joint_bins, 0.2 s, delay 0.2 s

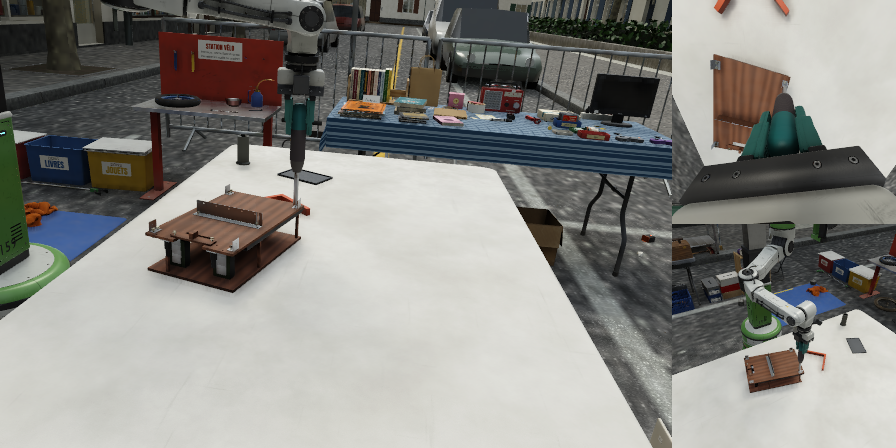R joints 61 81 -95 79 -98 84 -84, 840 -171 1021, 0 0 -100, 98 22 0, 32. Torso joints 549. Base. Camera 1051 -1332 1266, -9 93 -36, 99 13 7

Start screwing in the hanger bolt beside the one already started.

128 128 128 128 128 128 128 0 128 128 128 128
